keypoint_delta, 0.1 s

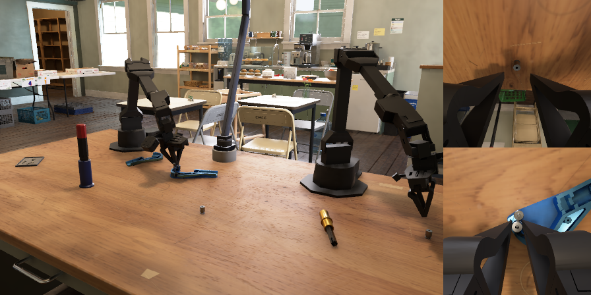R -170 406 1283, 15 97 21, 81 0 -59, 14. L 495 377 820, 23 96 -14, 54 0 84, 36. Camera 450, 0 26 96, 100 0 0

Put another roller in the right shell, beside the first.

R500505500509501494491501506 L500500500502500504498500496
